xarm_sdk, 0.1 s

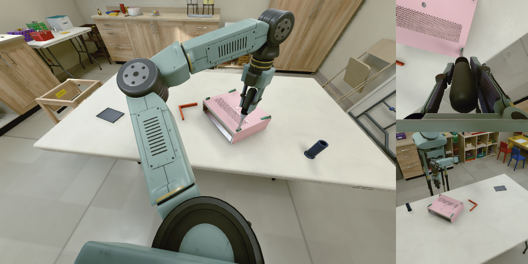R 682 -127 250, -1 -1 -100, -64 -77 1, 32. Base. Camera 233 11 574, 65 9 -75, 13 -99 0
arm.set_servo_cartesian([682.5, -126.5, 250.2, 179.2, 0.3, -39.7])
arm.set_gripper_position(227)
base.move(0.0, 0.0, 0.0)

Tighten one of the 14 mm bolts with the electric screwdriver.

arm.set_servo_cartesian([682.2, -126.9, 246.8, 178.9, 0.4, -39.9])
arm.set_gripper_position(0)
